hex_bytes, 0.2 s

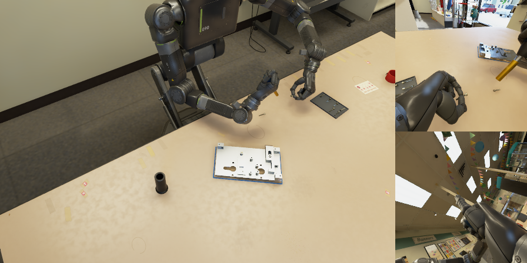R 277 793 998, 7 -56 83, 83 -43 -36, 0, tips 68 94 79, 21 44 82, 5 38 78, -11 33 73, -28 43 76. L 432 1001 1037, -62 77 -15, -35 -9 93, 0, tips 18 -38 106, 19 -52 108, 6 -44 69, -10 -41 62, -22 -40 56. Base. Camera 1057, 0 77 64, 100 0 0

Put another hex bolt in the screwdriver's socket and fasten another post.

8018047FD800800800FFF8008008008008008008008008008008008008008008008BC81687E8169B87CDFFF800800800800800800800800800800800800800800800800800800
